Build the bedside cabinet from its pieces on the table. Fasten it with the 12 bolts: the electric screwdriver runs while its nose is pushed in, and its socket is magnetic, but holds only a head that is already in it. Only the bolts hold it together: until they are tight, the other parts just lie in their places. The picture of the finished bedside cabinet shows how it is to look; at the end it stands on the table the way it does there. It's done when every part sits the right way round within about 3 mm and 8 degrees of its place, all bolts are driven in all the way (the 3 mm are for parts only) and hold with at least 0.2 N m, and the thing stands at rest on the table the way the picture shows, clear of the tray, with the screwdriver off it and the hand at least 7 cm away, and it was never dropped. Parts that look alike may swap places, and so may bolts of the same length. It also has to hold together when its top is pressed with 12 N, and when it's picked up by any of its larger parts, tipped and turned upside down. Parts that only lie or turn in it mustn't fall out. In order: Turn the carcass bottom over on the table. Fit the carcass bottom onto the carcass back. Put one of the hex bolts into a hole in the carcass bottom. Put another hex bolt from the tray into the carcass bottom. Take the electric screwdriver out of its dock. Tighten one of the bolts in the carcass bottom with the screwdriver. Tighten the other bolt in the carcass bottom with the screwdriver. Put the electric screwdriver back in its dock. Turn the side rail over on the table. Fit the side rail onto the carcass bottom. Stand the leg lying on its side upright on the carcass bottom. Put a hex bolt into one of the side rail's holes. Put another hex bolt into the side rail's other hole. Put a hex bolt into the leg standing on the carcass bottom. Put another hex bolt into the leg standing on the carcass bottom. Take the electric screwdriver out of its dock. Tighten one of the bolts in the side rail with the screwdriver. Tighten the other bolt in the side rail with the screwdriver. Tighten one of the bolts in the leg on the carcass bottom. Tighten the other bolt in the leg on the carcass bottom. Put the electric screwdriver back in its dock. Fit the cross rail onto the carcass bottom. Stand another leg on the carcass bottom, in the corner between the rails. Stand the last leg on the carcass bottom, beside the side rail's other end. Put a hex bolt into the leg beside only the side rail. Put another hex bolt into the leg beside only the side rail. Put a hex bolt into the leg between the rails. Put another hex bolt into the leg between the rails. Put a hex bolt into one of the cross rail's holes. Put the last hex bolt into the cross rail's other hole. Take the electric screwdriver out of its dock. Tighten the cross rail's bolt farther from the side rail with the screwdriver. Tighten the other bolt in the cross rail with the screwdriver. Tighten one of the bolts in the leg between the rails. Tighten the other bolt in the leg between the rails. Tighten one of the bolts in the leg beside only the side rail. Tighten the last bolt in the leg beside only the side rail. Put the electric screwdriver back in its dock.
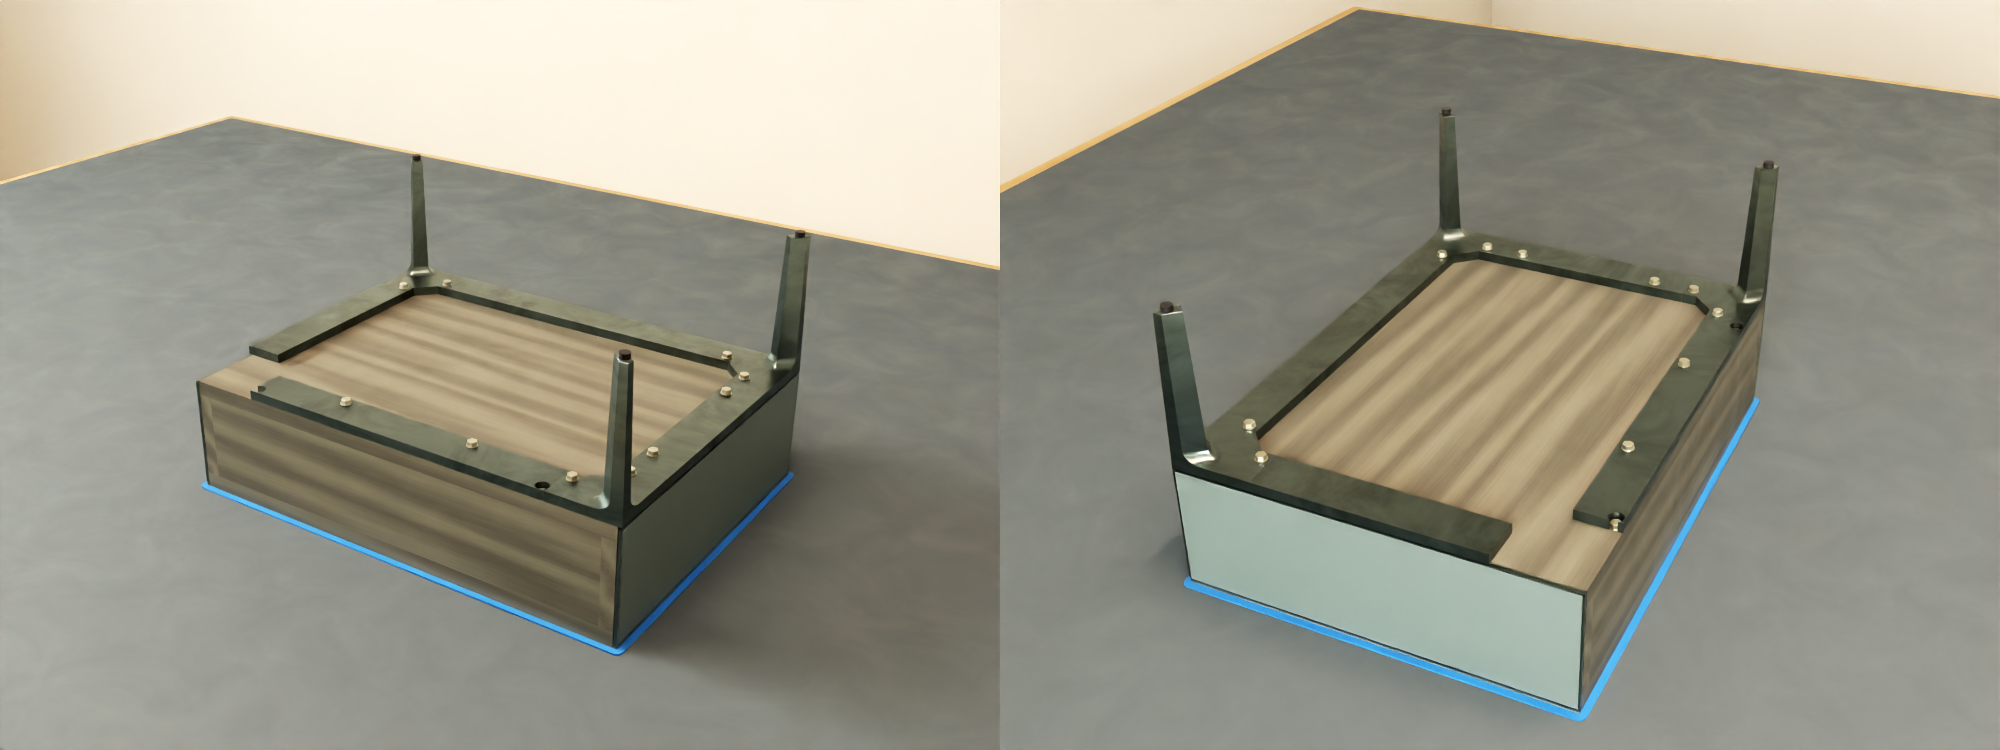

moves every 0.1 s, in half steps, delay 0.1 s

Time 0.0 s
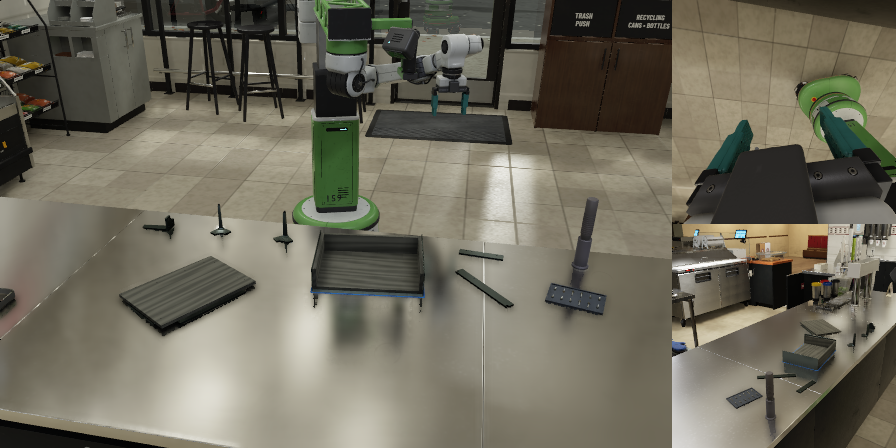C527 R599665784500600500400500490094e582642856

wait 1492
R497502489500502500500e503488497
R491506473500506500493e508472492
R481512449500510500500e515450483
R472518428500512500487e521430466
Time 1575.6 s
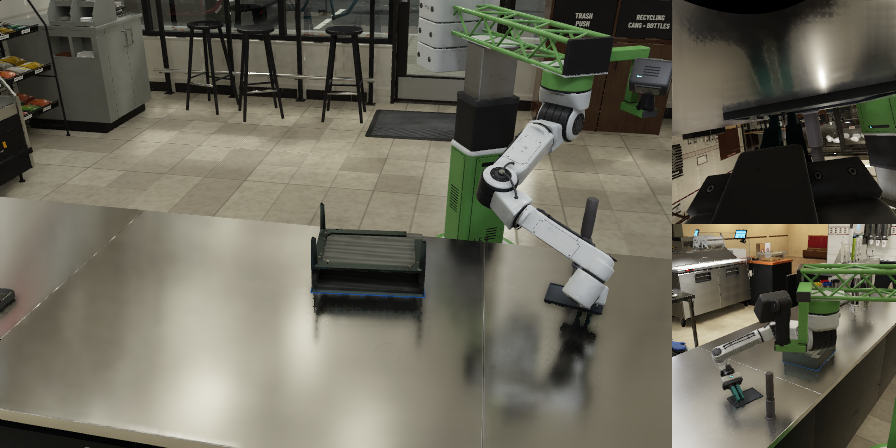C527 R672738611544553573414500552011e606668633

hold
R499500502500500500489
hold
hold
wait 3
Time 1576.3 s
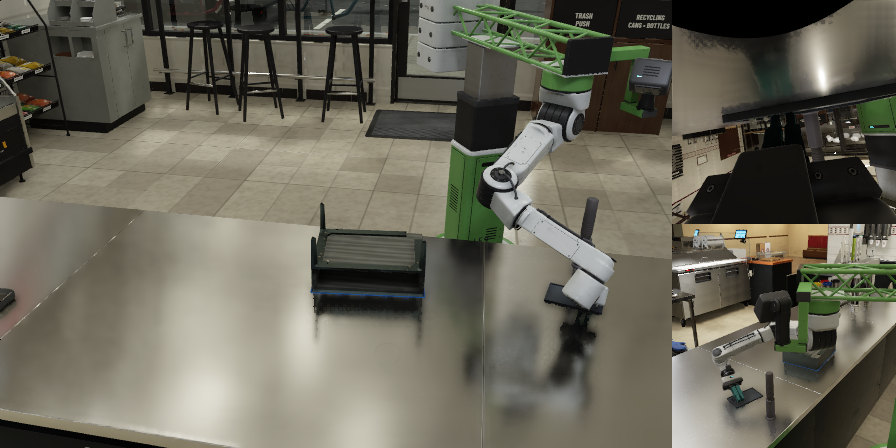C527 R672738611544553573414500552007e606669633

hold
hold
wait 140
R499490502499502502500
R497474503
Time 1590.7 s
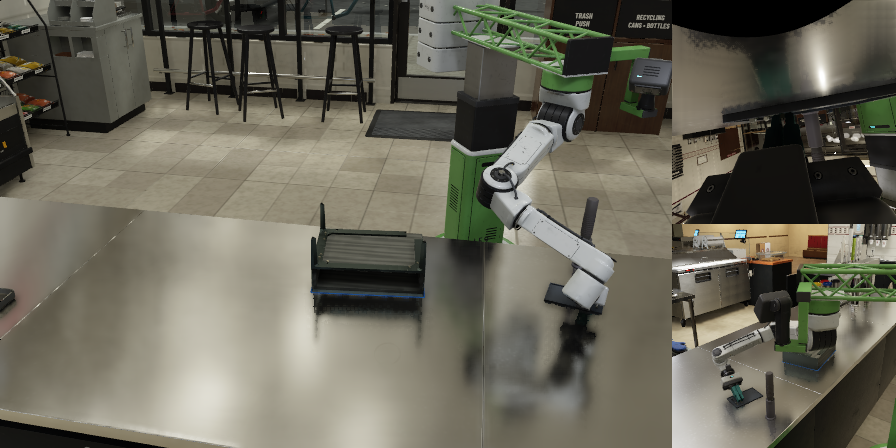C527 R672738611544553573414500552006e606669633

R479460509495508505500e463462523
R452458516492520508500
R430456523489530511500
R420456526486534515500e416430596
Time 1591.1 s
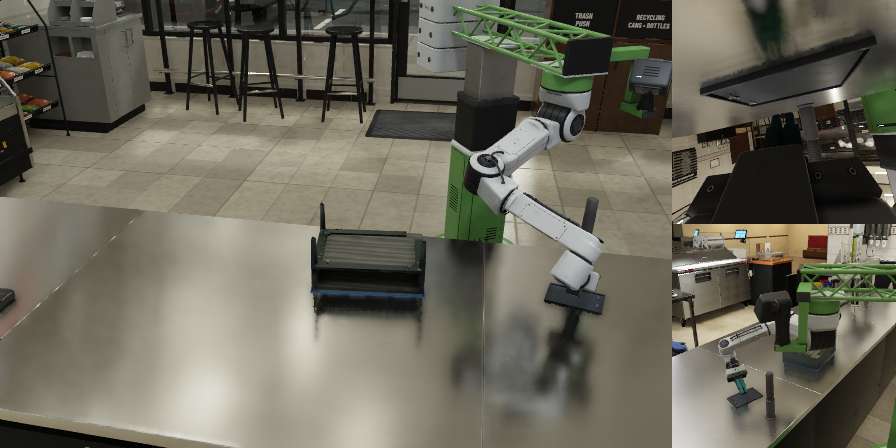C527 R665730613549558565421499561006e598661639

R414456527485536517500
R408458527485536517500
R406458526486536515500
R406456526486536515500e461430616
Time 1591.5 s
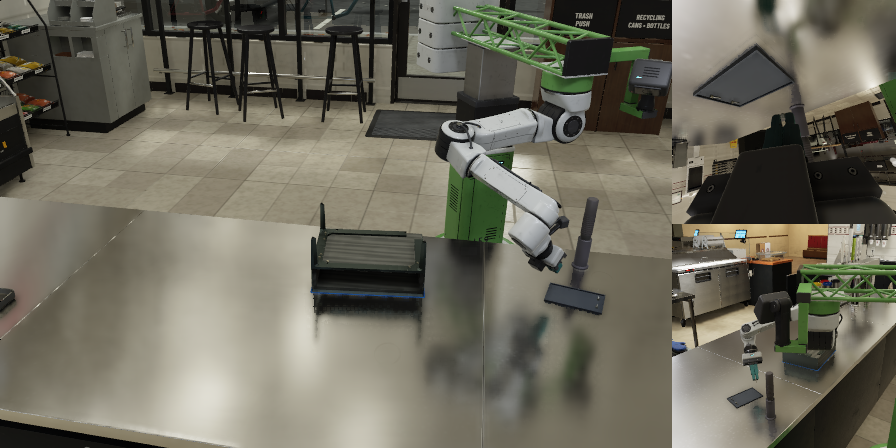C527 R646721619555571543440498580006e581646661

R406458525485536517500
R406460525487536519500
R404470526488536520500
R400480527490536520500
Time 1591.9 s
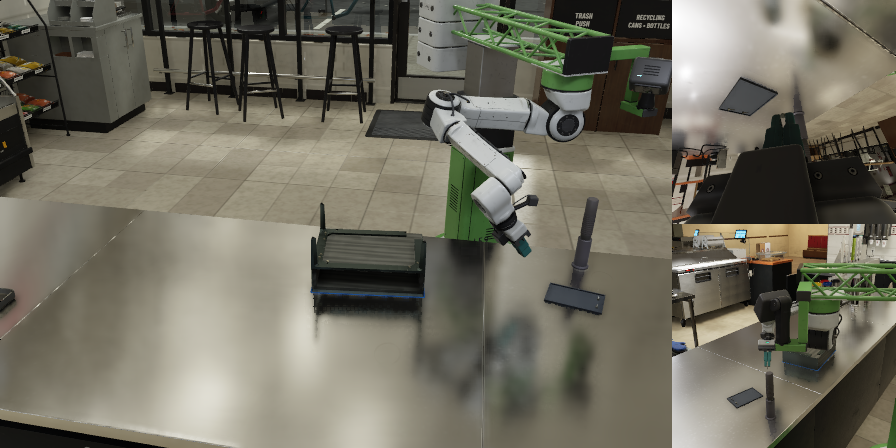C527 R625712624554582519464501593006e574632687

R398490526494538521500e509452583
R397496528496540524500
R395500530496540524500
R394498532498540524500
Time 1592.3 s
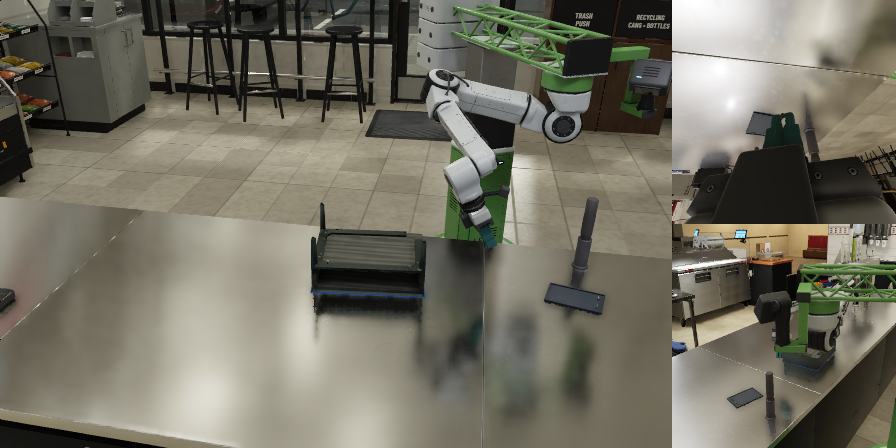C527 R603710630542591501493502600006e576622706

R392500533500540525500e514478557
R389502534501538525500e511492553
R391504537503540526500
R392504539505540526500e510500538
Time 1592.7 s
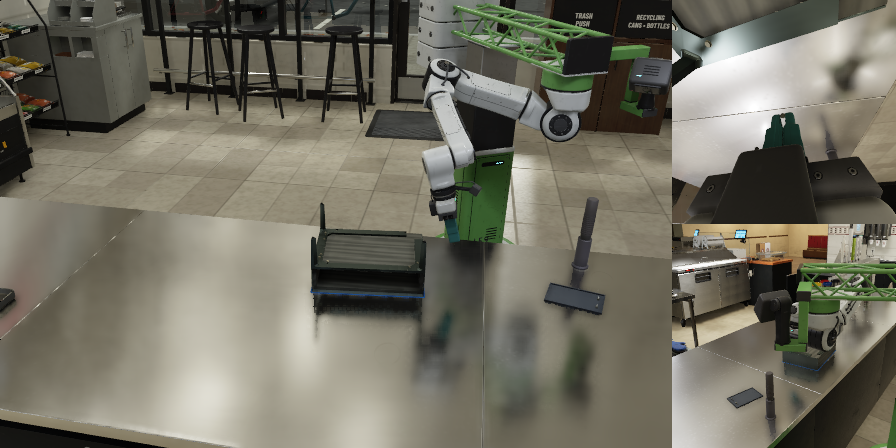C527 R579710638524597491522504598006e579617719

R393502544508540525500e508508533
R395502544508540523500
R395504542510540523500
R394506540513540522500
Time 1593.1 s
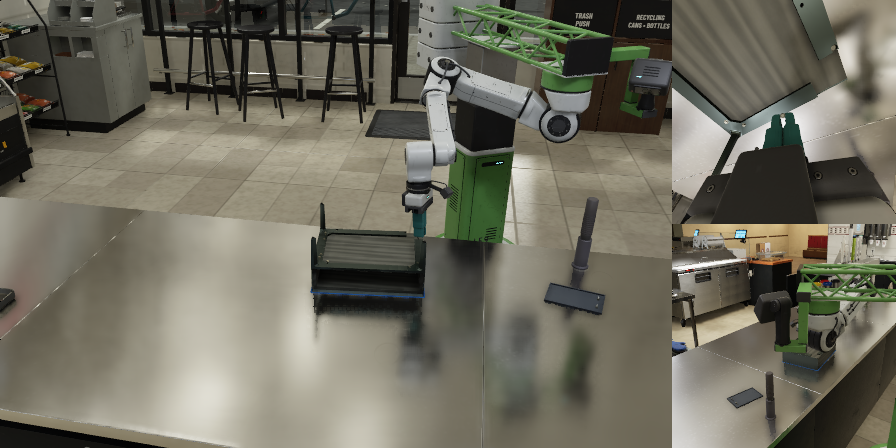C527 R556711647504600492550505587006e580617725

R394506540515540521500
R395504542515540521500e490522485
R398502541518540519500
R401502538521540516500
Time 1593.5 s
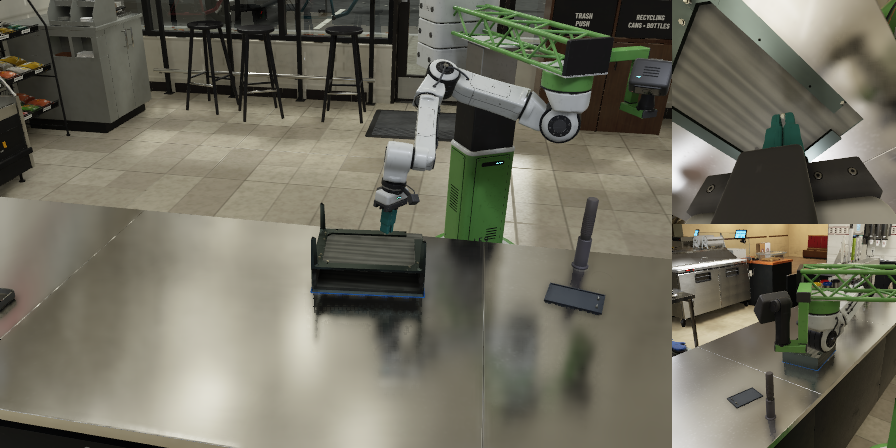C527 R533712656488599504573506568006e579619723

R401500536521538516500
R398498539521540516500
R400498539521538514500
R409502538521536514500
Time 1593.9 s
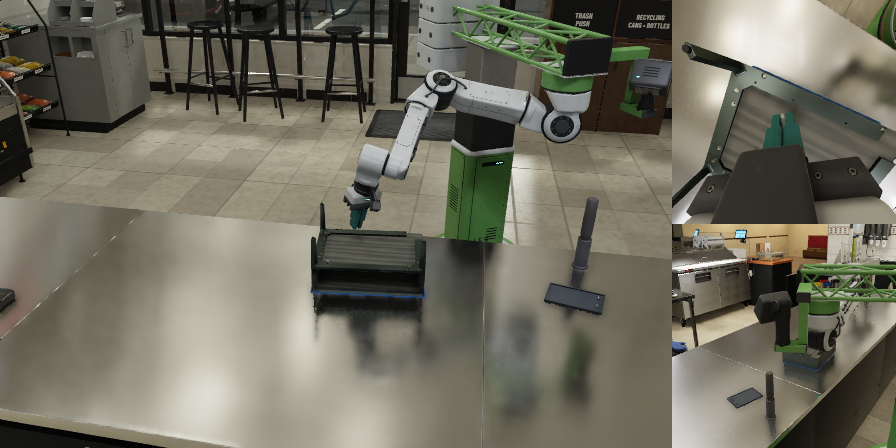C527 R510712665482595524589506544006e576624712

R433512527516528510500e490540435
R461522512509516506500
R483524502
R494520498502500501500
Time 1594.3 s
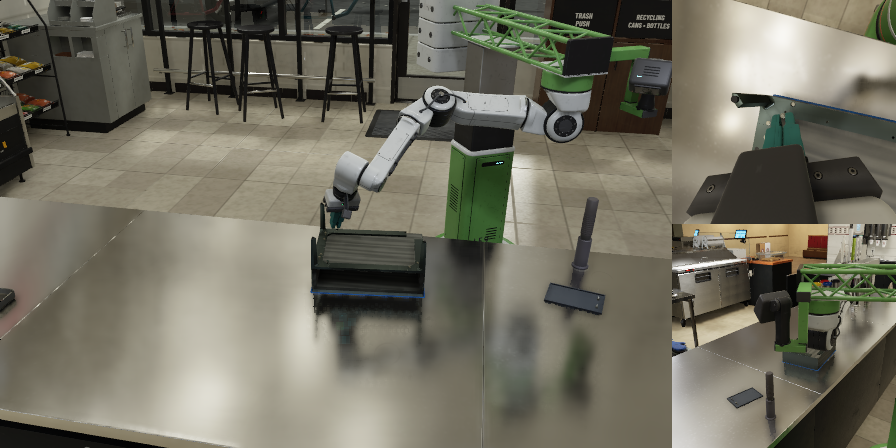C527 R498715670481592536595508529006e573633700

R498512499
hold
hold
hold
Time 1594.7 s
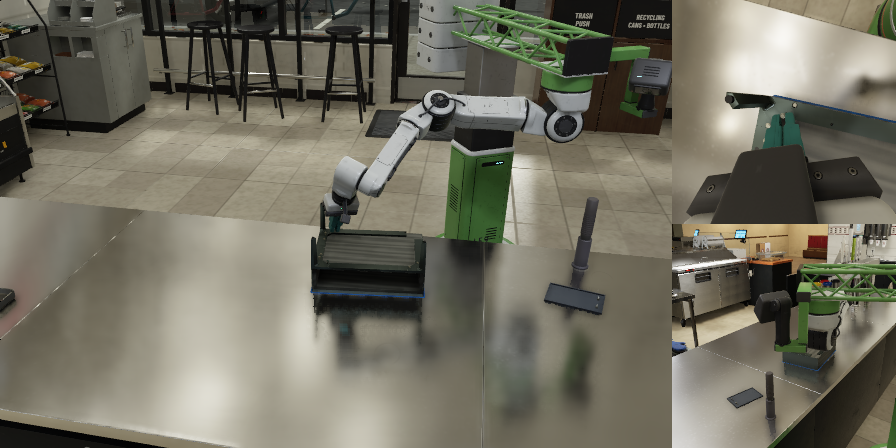C527 R497717670481591536595508529006e573636698

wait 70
R502502501
R504504501
R501504502
R499502502
R499502502
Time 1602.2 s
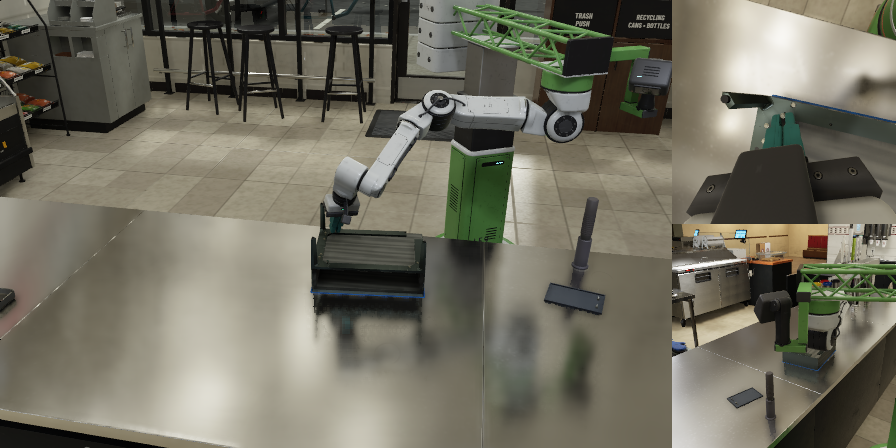C527 R498718670481591536595508529006e573636699

hold
R500502500
R500504500
hold
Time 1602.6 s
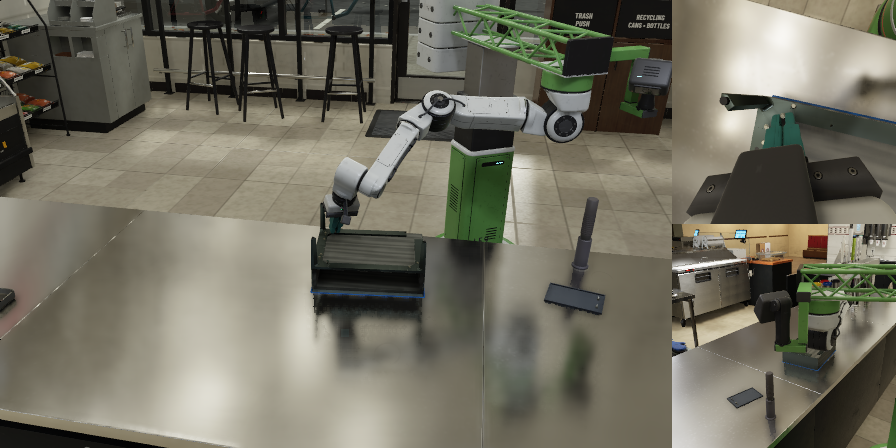C527 R498719670481591536595508529006e573636699

hold
hold
hold
hold
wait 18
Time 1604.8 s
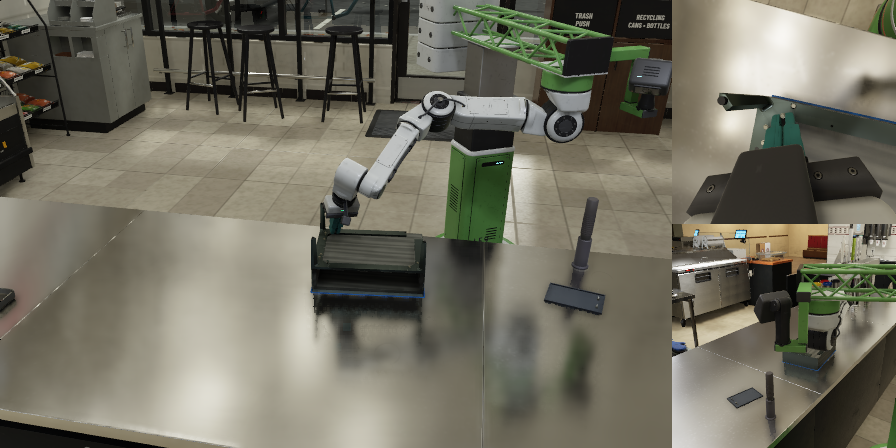C527 R498719670481591536595508529006e573636699

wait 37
R500500500500500500514
R500500500500500500505
hold
hold
hold
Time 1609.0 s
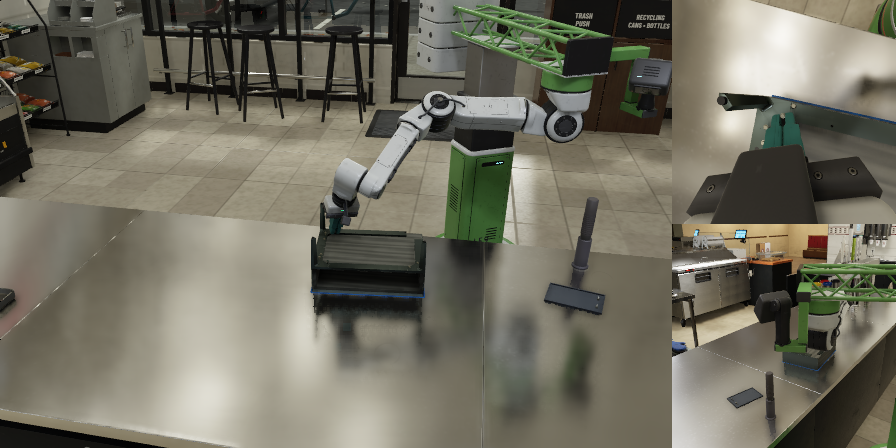C527 R498719670481591536595508529006e573636698

hold
R500498500
R501482498
R503466495498498499500
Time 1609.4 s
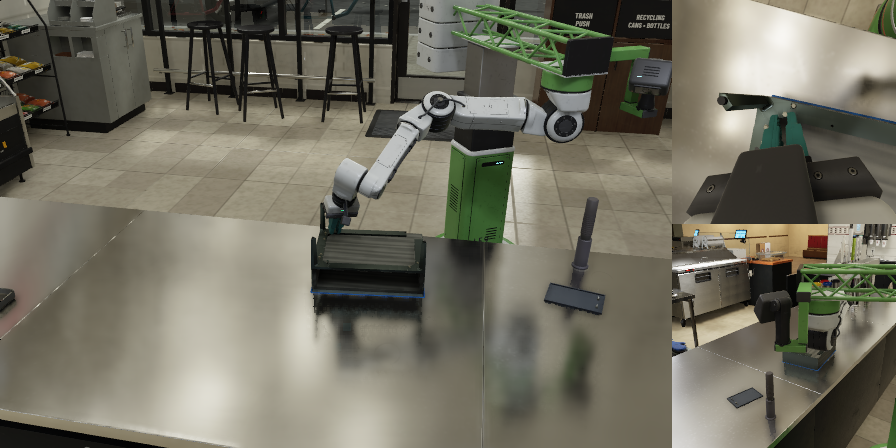C527 R498719670481591536595508529011e573636698

R525466486495490497500
R552480475489480493500e508452541
R578492463484472490500
R595502455481466485500
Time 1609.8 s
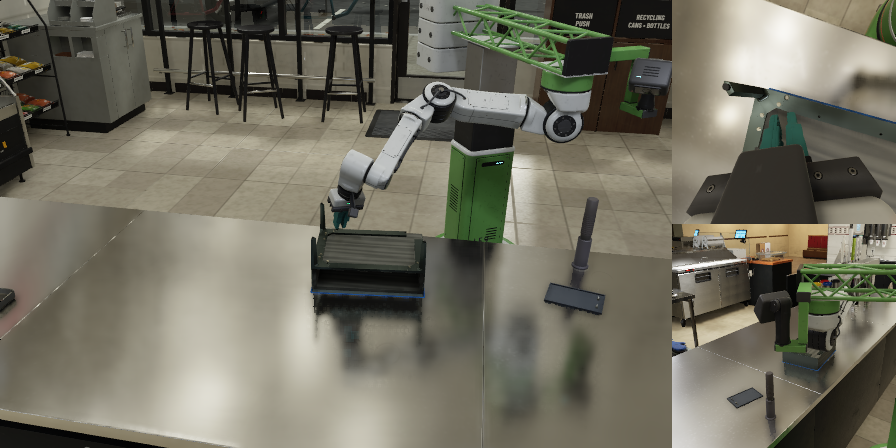C527 R503713667481593531593507536011e574629704

R601504448479462484500
R602506443479462484500e509480544
R604504445479462484500
R603504449480462482500
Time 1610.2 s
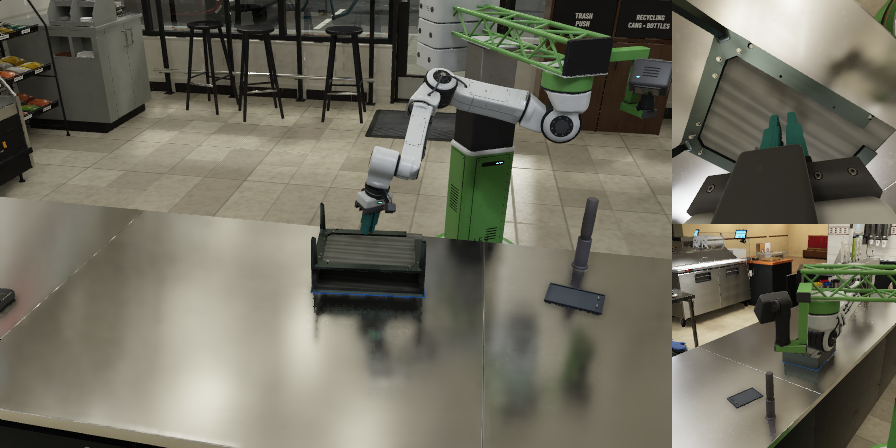C527 R524714656485598513581505559011e577623715

R603506449482460481500
R604504445482460481500e502506515
R605506448485462479500
R607506450487462478500
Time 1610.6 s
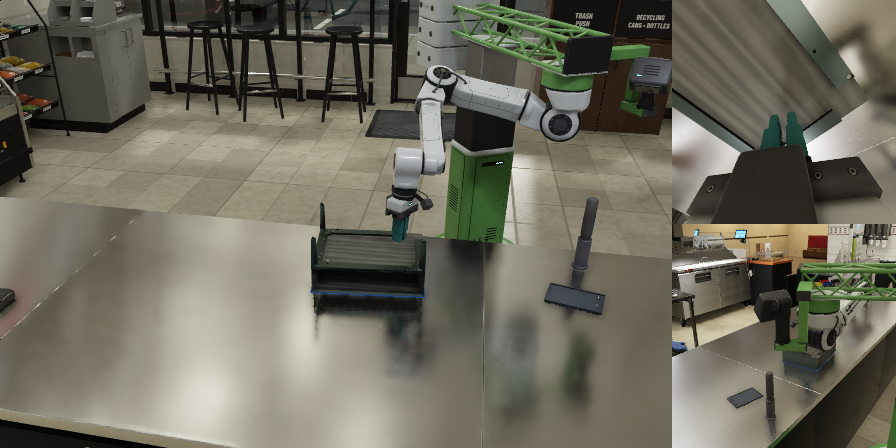C527 R547715645496600497561505579011e578623721

R607504450488462476500
R604500451490462477500e493522481
R602500451492462475500
R604498451494462476500
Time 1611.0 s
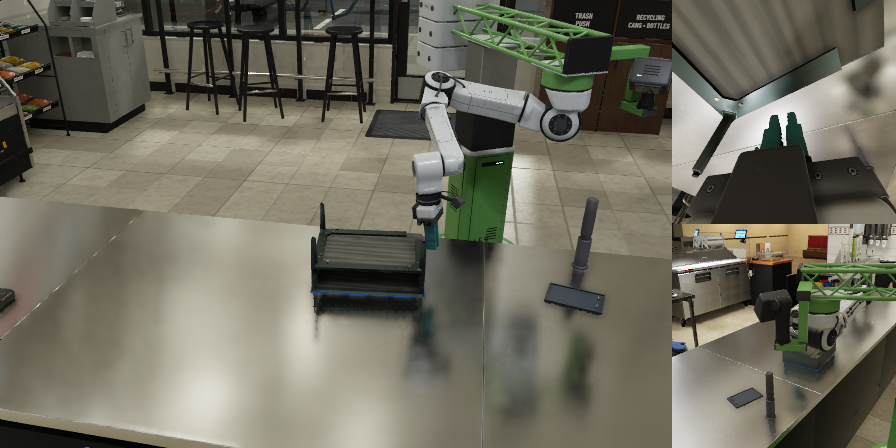C527 R569715634514598489537505593011e576627720

R606496452496462476500
R606496452499462475500e487528441
R606498452501462473500
R605500456500462475500
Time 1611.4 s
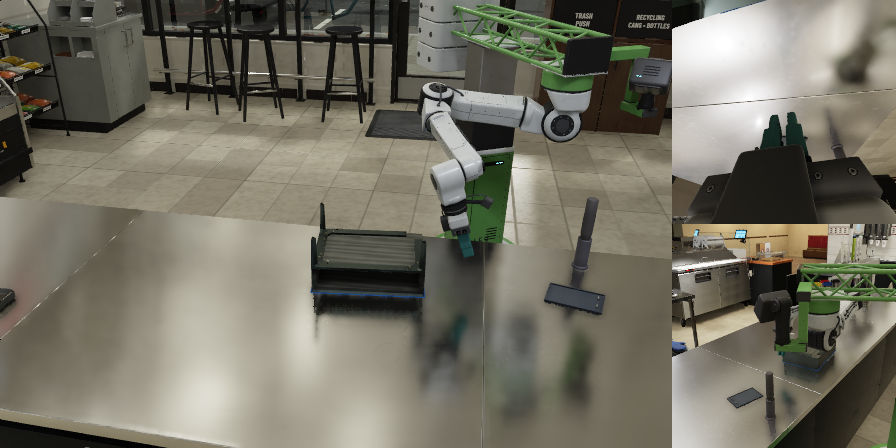C527 R593715624535594494509503600011e574633710

R607500458502462476500
R604494460504462476500
R604500462507462475500e508534401
R603506464508462477500
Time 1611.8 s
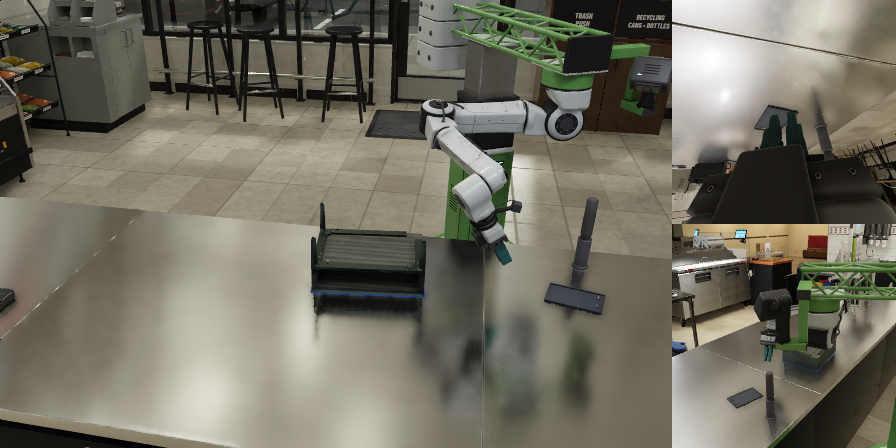C527 R616714615551586508481502598011e573642692

R603512464510464478500
R601518463512464480500
R595532461513464481500
R589538462515464481500
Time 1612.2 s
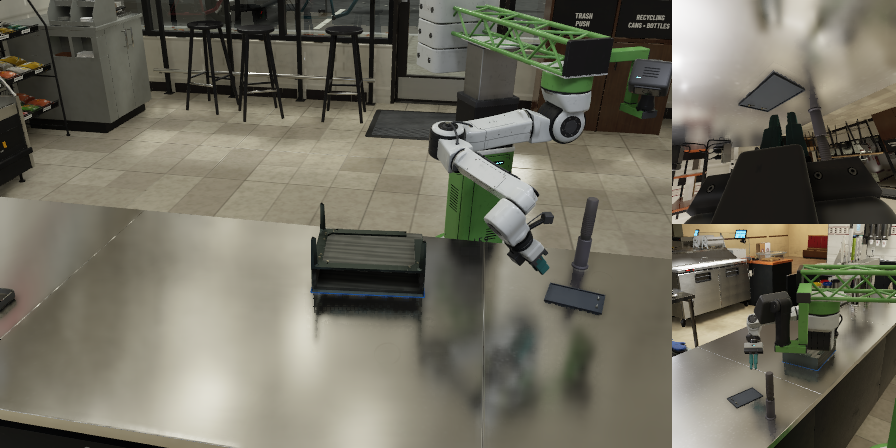C527 R638717607559575530454500589011e579651668

R587540463515466483500e574552385
R588538466513466483500
R585534469512466485500
R580528474512468485500
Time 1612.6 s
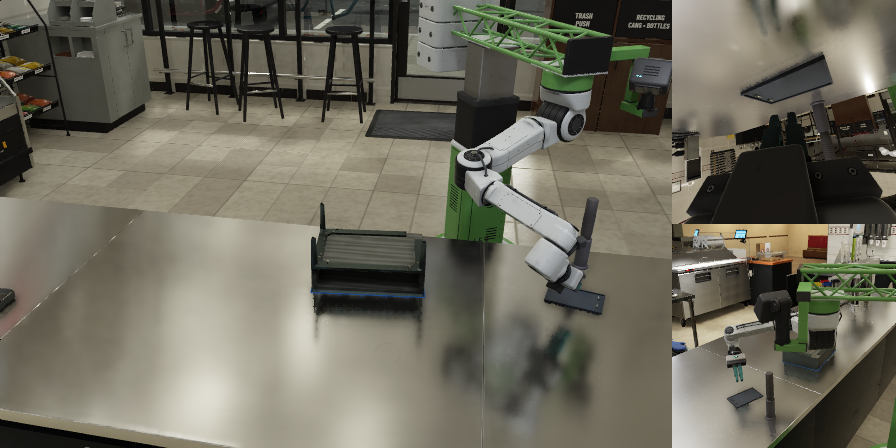C527 R657725598557562554432499573011e594663643

R557528482509478490500
R529532491505488495500
R509526496
R505520497
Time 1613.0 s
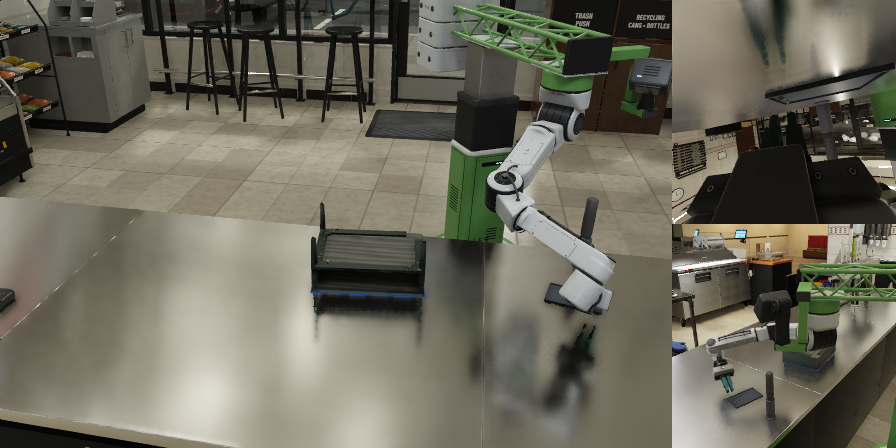C527 R670732594551553568420500560011e611671630

hold
R500502500
hold
hold
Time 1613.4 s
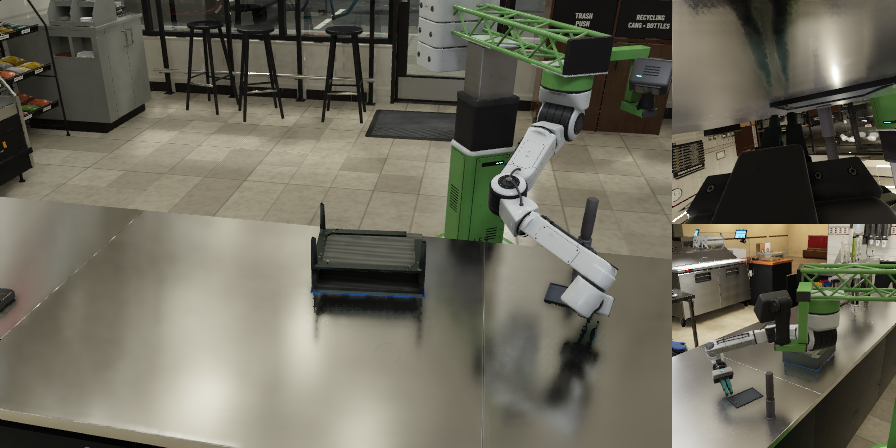C527 R671735594551553568420500560011e612673629

hold
hold
hold
hold
R500500500
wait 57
R499500502
R504502509500506500500e487496509
R509504519500512500500
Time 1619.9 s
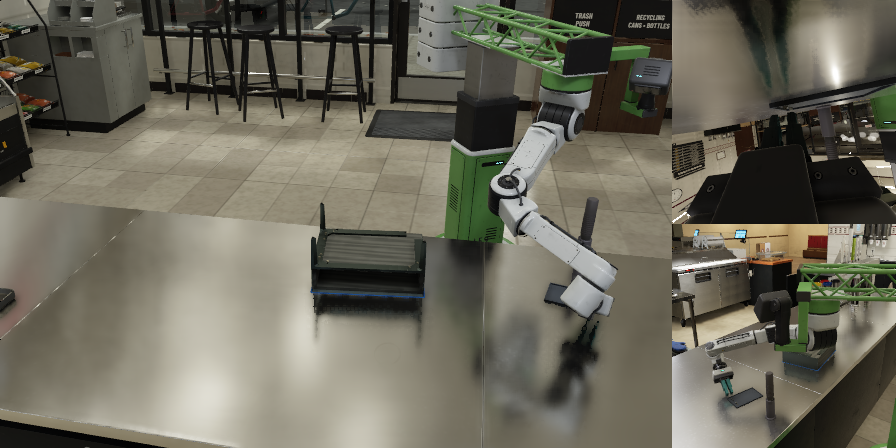C527 R671735594551553567420500561011e612673629

R509506521500514500500
R507508519501512498500
R505508512
R504508507500502500500
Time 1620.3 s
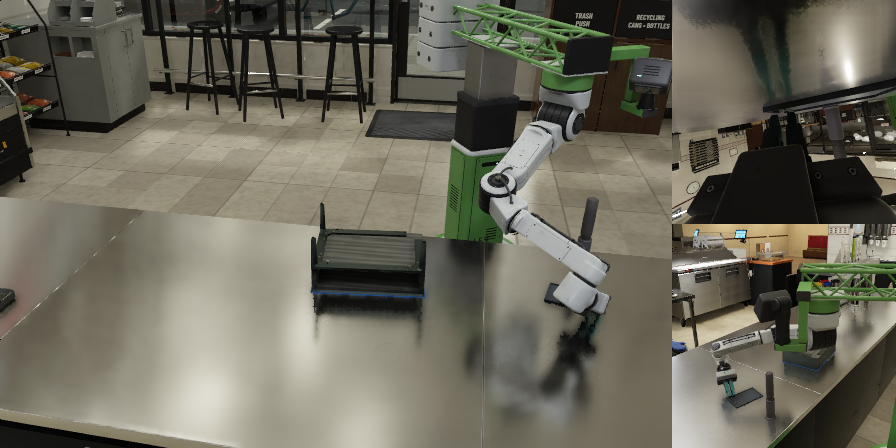C527 R672737598558553562426500568011e607673634

R500504506
hold
R497500503
R499500502500500500497
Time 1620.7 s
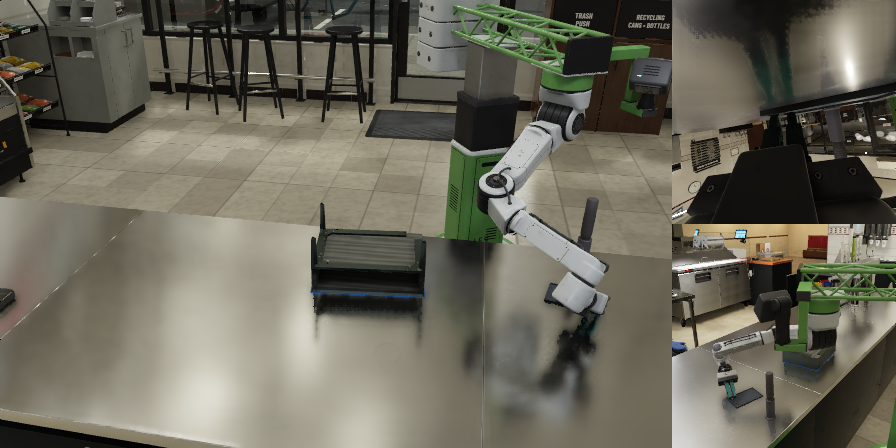C527 R672738599558553562427500568011e606674635

hold
hold
hold
hold
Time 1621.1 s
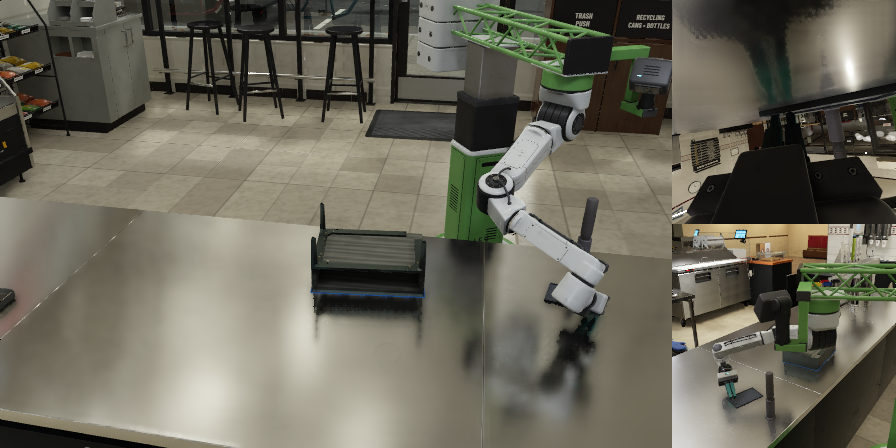C527 R672738600558553562427500568007e606674636

hold
R500500500500500500503
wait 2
R500502500
R500504500
hold
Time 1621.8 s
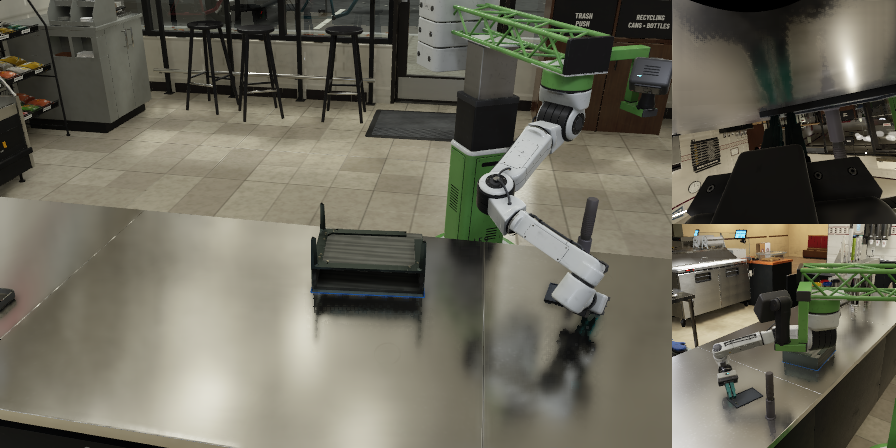C527 R672738599558553562427500568009e606674636

R500502500
R500502500500500500491
hold
hold
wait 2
